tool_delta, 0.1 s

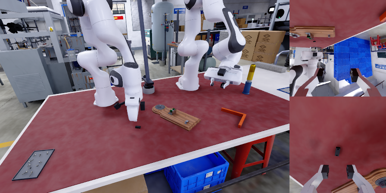R -73 442 663, -1 100 -1, 5 1 100, 35. L 408 339 792, -57 57 -59, 72 0 -70, 49. Camera 519, -2 44 90, 100 6 0

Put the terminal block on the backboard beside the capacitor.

R495499524500500514487 L500500500500500500500
